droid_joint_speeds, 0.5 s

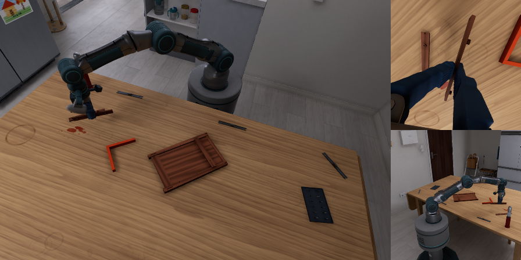R joints 39 55 48 1 78 12, 599 -453 85, -1 3 -100, 78 62 2, 5. Torso joints 11. Base. Camera 1112 147 887, -60 -13 -79, -31 95 9

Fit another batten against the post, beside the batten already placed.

[-0.24, -0.31, 0.61, 0.08, -0.18, 0.85, 0.99, 0.000, 0.000, 0.000, 0.000]
